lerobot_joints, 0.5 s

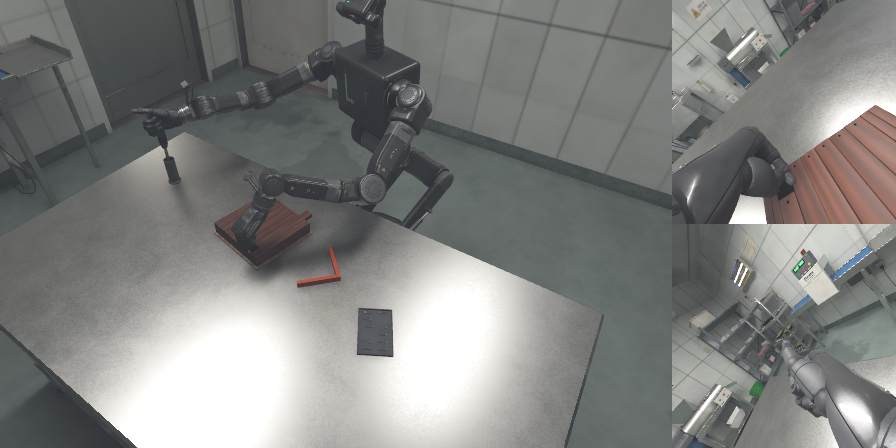R joints 61 32 -39 73 -1 -37 137, 784 -283 257, 86 50 -12, 50 -87 -4, 0, tips 54 100 78, 23 46 56, 5 35 62, -11 33 59, -29 44 69. L joints 60 19 -36 70 22 -76 33, 682 204 60, 2 -1 -100, -99 -14 -1, 0, tips 12 -55 117, 20 -33 117, 7 -45 63, -11 -43 56, -22 -42 51. Torso joints 230. Base. Camera 1043 1159 1059, -43 -59 -68, -81 59 1
{"right_j1.pos": 61.1, "right_j2.pos": 31.6, "right_j3.pos": -38.9, "right_j4.pos": 72.9, "right_j5.pos": -1.1, "right_j6.pos": -37.4, "right_j7.pos": 137.4, "right_grip.pos": 0, "right_thumb_x.pos": 54.2, "right_thumb_y.pos": 99.8, "right_thumb_z.pos": 77.7, "right_index_x.pos": 22.7, "right_index_y.pos": 46.2, "right_index_z.pos": 56.2, "right_middle_x.pos": 4.7, "right_middle_y.pos": 35.4, "right_middle_z.pos": 62.3, "right_ring_x.pos": -11.4, "right_ring_y.pos": 33.0, "right_ring_z.pos": 59.3, "right_little_x.pos": -28.7, "right_little_y.pos": 43.9, "right_little_z.pos": 69.2, "left_j1.pos": 59.6, "left_j2.pos": 19.2, "left_j3.pos": -35.9, "left_j4.pos": 69.6, "left_j5.pos": 22.1, "left_j6.pos": -75.6, "left_j7.pos": 32.7, "left_grip.pos": 0, "left_thumb_x.pos": 11.8, "left_thumb_y.pos": -54.9, "left_thumb_z.pos": 117.1, "left_index_x.pos": 20.1, "left_index_y.pos": -33.0, "left_index_z.pos": 116.9, "left_middle_x.pos": 6.6, "left_middle_y.pos": -45.1, "left_middle_z.pos": 62.7, "left_ring_x.pos": -10.5, "left_ring_y.pos": -42.7, "left_ring_z.pos": 56.2, "left_little_x.pos": -21.7, "left_little_y.pos": -41.9, "left_little_z.pos": 50.9, "t1.pos": 230.3, "forward.pos": 0.0, "left.pos": 0.0, "turn_left.pos": 0.0}

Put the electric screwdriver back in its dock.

{"right_j1.pos": 58.8, "right_j2.pos": 30.9, "right_j3.pos": -38.7, "right_j4.pos": 71.3, "right_j5.pos": -4.8, "right_j6.pos": -34.9, "right_j7.pos": 140.0, "right_grip.pos": 0, "right_thumb_x.pos": 54.1, "right_thumb_y.pos": 99.7, "right_thumb_z.pos": 77.8, "right_index_x.pos": 22.8, "right_index_y.pos": 46.9, "right_index_z.pos": 56.4, "right_middle_x.pos": 4.7, "right_middle_y.pos": 37.8, "right_middle_z.pos": 59.1, "right_ring_x.pos": -11.6, "right_ring_y.pos": 35.4, "right_ring_z.pos": 57.1, "right_little_x.pos": -28.8, "right_little_y.pos": 44.2, "right_little_z.pos": 67.5, "left_j1.pos": 59.7, "left_j2.pos": 19.2, "left_j3.pos": -35.9, "left_j4.pos": 69.8, "left_j5.pos": 22.1, "left_j6.pos": -75.8, "left_j7.pos": 32.7, "left_grip.pos": 1, "left_thumb_x.pos": 17.9, "left_thumb_y.pos": -65.7, "left_thumb_z.pos": 111.4, "left_index_x.pos": 21.9, "left_index_y.pos": -25.2, "left_index_z.pos": 111.3, "left_middle_x.pos": 6.6, "left_middle_y.pos": -44.9, "left_middle_z.pos": 62.7, "left_ring_x.pos": -10.2, "left_ring_y.pos": -42.7, "left_ring_z.pos": 56.6, "left_little_x.pos": -21.3, "left_little_y.pos": -41.8, "left_little_z.pos": 51.6, "t1.pos": 229.7, "forward.pos": -0.1, "left.pos": 0.0, "turn_left.pos": 0.0}
